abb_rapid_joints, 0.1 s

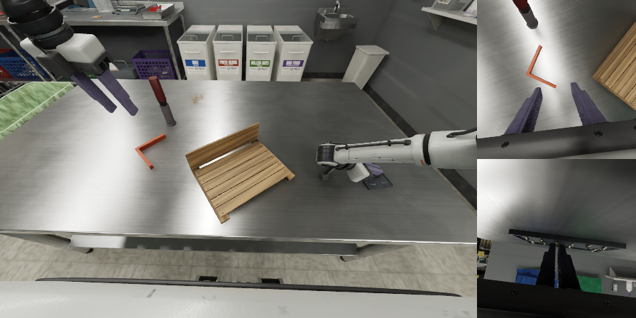R joints 87 36 -131 83 49 -98 -34, 500 -496 19, 10 -90 -42, 99 11 0, 6. L joints 103 58 -82 93 93 -98 26, 514 329 255, 20 -4 -98, -17 -98 1, 56. Torso joints 297. Base. Head 2 51. Camera 146 3 501, 63 2 -78, 3 -100 0
T_ROB_R: MoveAbsJ [86.6,35.7,-131.4,82.8,48.8,-97.9,-34.0], vmax, fine, tool0;
T_ROB_R: g_MoveTo 6.0;
T_ROB_L: MoveAbsJ [103.4,58.2,-81.6,93.2,93.4,-98.5,25.8], vmax, fine, tool0;
T_ROB_L: g_MoveTo 56.1;
Set_torso [297.4];
Set_base [0.0,0.0,0.0];
Set_head [1.7,50.9];

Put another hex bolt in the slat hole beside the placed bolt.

T_ROB_R: MoveAbsJ [86.9,35.9,-131.3,83.1,49.0,-97.9,-34.2], vmax, fine, tool0;
T_ROB_R: g_MoveTo 0.0;
Set_head [1.6,50.9];
